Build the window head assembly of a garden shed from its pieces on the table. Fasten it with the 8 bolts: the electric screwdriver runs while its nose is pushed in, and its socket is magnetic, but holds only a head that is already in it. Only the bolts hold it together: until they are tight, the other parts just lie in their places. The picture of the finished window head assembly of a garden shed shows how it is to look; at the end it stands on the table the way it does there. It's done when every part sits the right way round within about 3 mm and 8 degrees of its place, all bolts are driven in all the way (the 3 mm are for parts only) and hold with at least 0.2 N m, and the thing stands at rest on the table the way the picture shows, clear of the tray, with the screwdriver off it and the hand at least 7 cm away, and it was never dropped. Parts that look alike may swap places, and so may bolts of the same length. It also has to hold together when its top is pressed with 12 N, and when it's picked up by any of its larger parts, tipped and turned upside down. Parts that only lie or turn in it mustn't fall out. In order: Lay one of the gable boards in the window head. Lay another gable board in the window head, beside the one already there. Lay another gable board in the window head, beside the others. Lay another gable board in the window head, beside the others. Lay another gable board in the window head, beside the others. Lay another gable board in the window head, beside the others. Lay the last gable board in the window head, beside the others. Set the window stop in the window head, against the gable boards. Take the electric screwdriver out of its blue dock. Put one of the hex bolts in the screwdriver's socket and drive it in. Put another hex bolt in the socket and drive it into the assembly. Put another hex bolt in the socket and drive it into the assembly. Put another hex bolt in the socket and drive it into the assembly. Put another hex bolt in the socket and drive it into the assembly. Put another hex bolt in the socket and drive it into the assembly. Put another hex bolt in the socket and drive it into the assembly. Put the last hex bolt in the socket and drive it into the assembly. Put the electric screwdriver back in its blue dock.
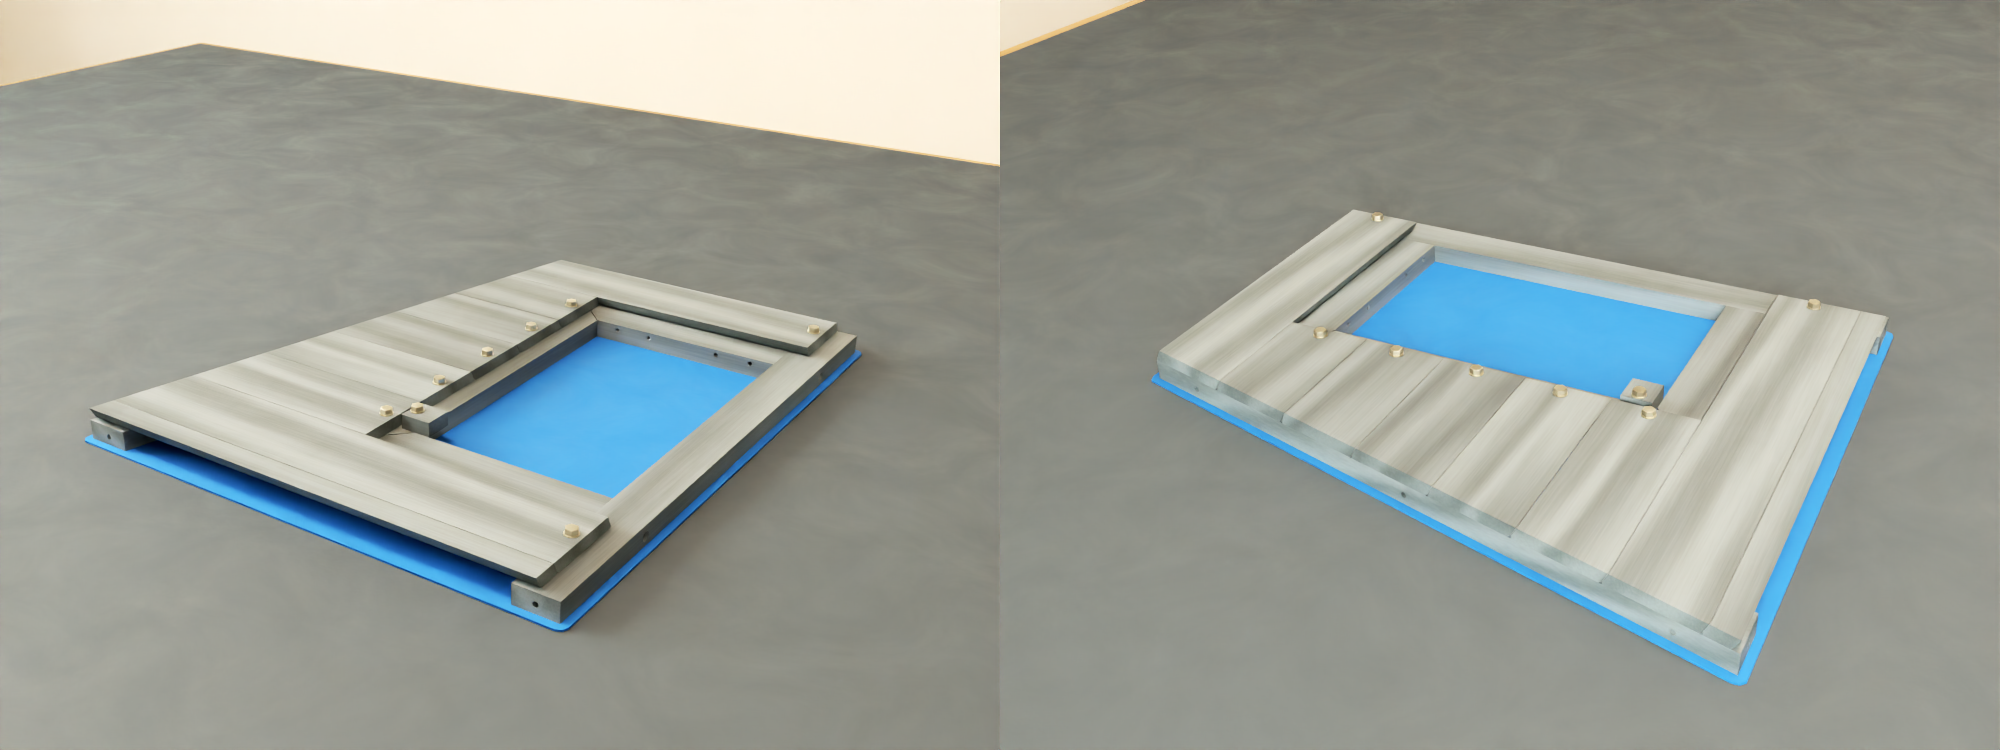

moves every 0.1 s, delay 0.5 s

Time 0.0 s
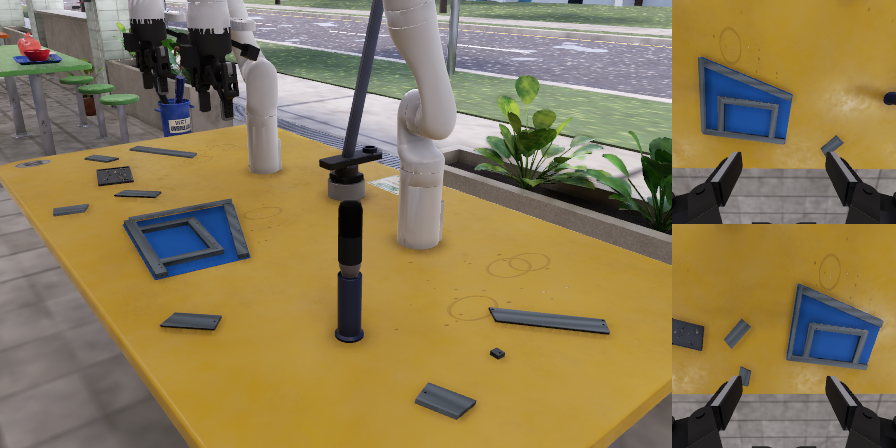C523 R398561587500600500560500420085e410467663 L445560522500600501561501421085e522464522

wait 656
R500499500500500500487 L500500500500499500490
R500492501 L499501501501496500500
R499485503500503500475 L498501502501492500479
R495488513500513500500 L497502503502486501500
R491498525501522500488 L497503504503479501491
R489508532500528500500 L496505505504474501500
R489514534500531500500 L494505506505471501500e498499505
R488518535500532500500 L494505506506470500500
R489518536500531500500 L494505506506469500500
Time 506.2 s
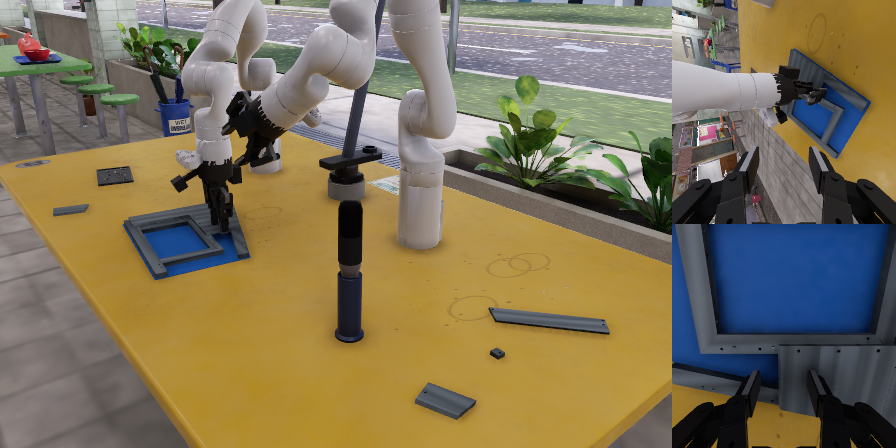C523 R437629549500600500452500587052e452490599 L454573513439557556541582461054e523466513

R499484500
R500484501
R500489501
R500494501
hold
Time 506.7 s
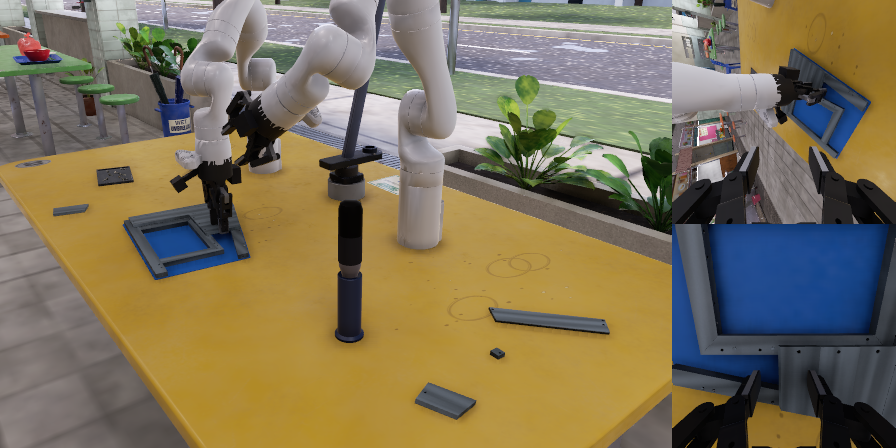C523 R436627549499600500451499587051e452489600 L454573513439557556541582461054e523466513

R500499500
hold
hold
hold
hold
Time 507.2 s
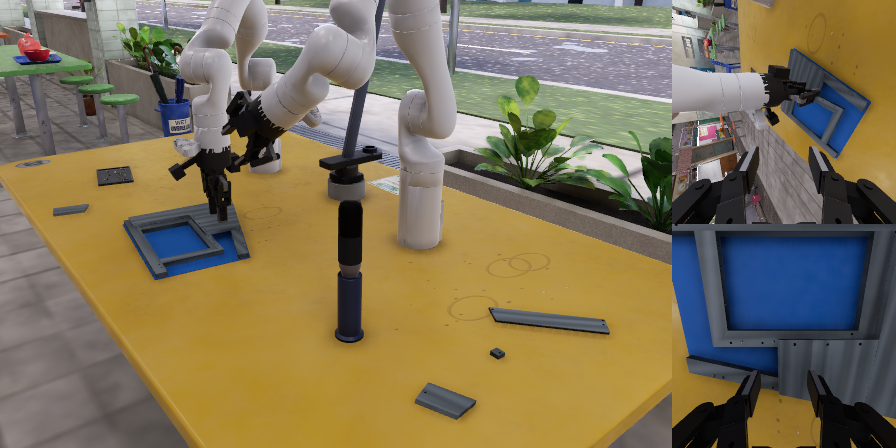C523 R436622549499600500451500587051e452486603 L454573513439557556541582461054e523466513

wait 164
R500499500500500500496
R499492500 L498502499498502499500
R496484501 L495504498494505498500
R484482506 L489507496490510497500
R471487513500501500500 L484509494487514496500
R459494518501502500500 L480513492484518494500
R454499519501502500500e479497504 L478514491482522493500
R450504522501502500500 L478514491483522493500
R451504521500502500500 L480512493485520493500
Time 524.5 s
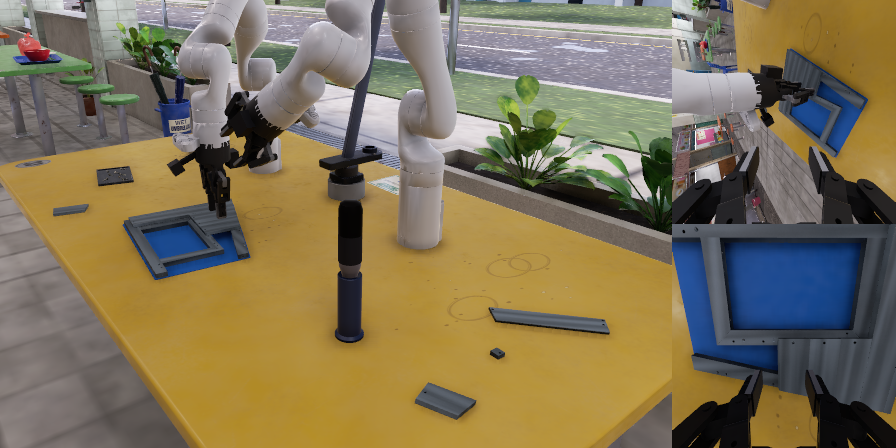C523 R435617550499600500451500587047e451483606 L452574513443561556540579454054e521466514

R451503521 L484510494488517494500
R452502520501502501500 L488508495492513496500
R452502520501502501500 L493506496495509497500
R452503520501502500500 L495503499497506498500
R451504521501502500500
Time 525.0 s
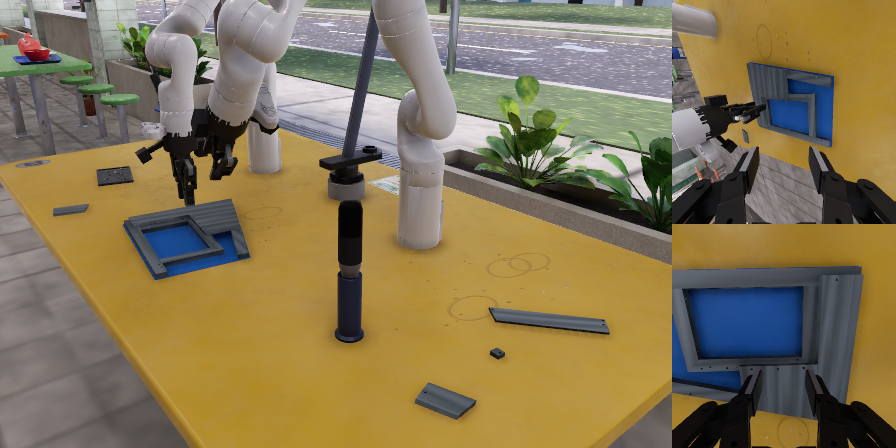C523 R412616560499600501454499589047e438481609 L442581508471581551525558422054e507471515

R452504520
R451504520500502501500
R450502520500502501500
R451503521501502500500 L500500500
R451504521501502500500
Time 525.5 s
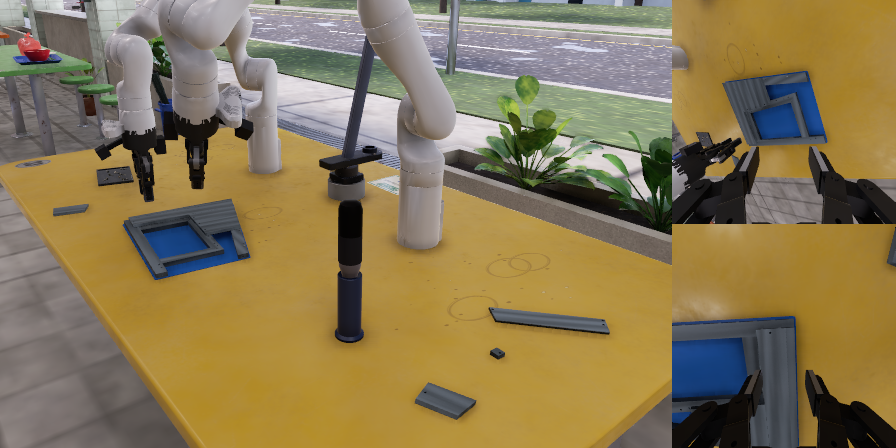C523 R386617571499600502457498590047e423483612 L437584507485588545512547413054e500474515

R453504519500502501500
R457505517500502501500
R467511514
R478517510
R490518504
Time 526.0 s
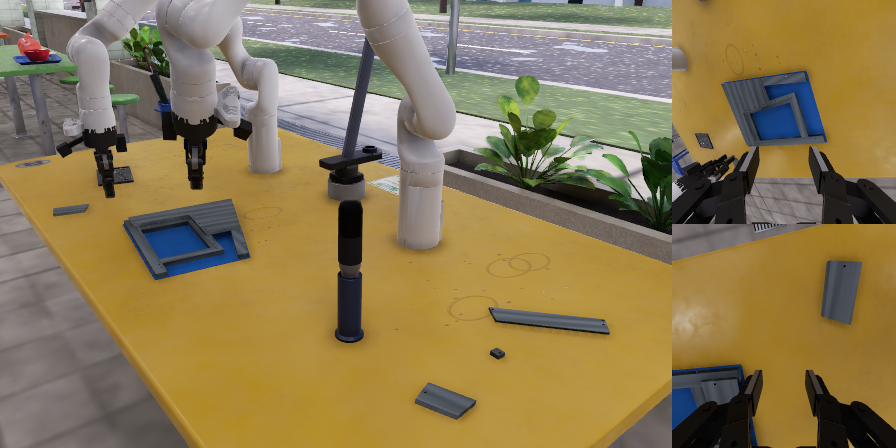C523 R360619583499600504460496591047e407487614 L437584507485588545512547413054e500474515

R496514501
R500508500
hold
hold
hold
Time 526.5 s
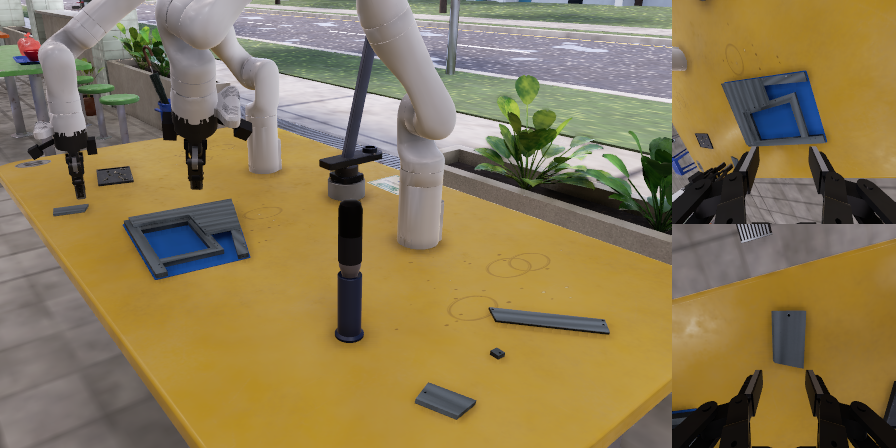C523 R342625590498600504462496592047e395494615 L437584507485588545512547413054e500474515

hold
R500500500
hold
hold
hold
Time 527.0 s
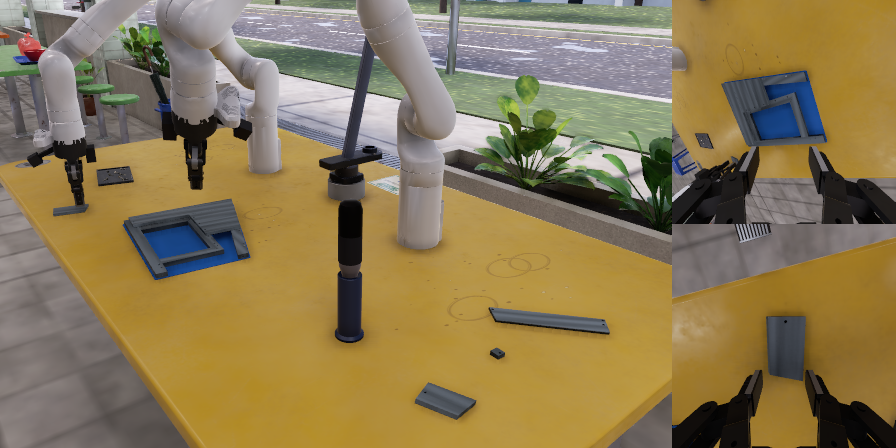C523 R342627590498600504462496592047e395495615 L437584507485588545512547413054e500474515

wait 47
R500503499
R501507498501500500500
R502509499
R502506499500500501500
R500504500500500501500
R500503499
R500503500
hold
R500502501
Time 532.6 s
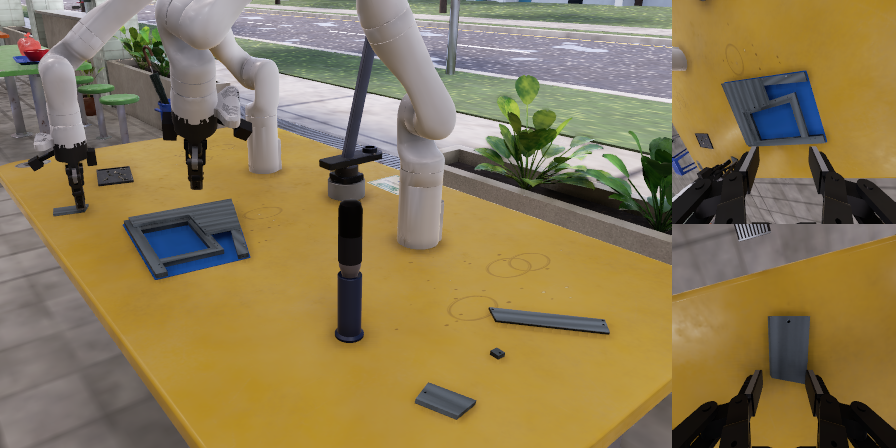C523 R342630590498600505462495592047e395496613 L437584507485588545512547413054e500474515

R500502501
R499503501
R499502501
R499503502
hold
